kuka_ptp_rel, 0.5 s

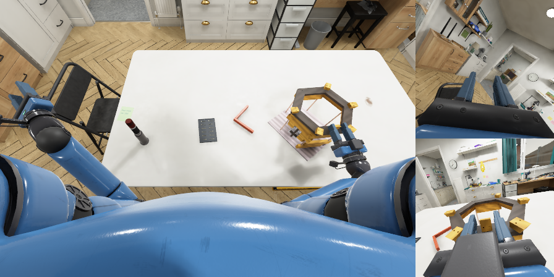R joints 68 3 93 88 -74 -84, 440 -541 219, 100 10 0, 10 -100 0, 40. L joints 45 0 130 1 -35 -150, 451 589 418, 70 71 8, 58 -64 50, 40. Torso joints 681. Base. Head 0 64. Camera 92 0 826, 44 0 -90, 0 -100 0

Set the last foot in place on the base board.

R: PTP_REL {A1 0.03, A2 0.03, A3 -1.96, A4 0.56, A5 0.02, A6 -2.01}
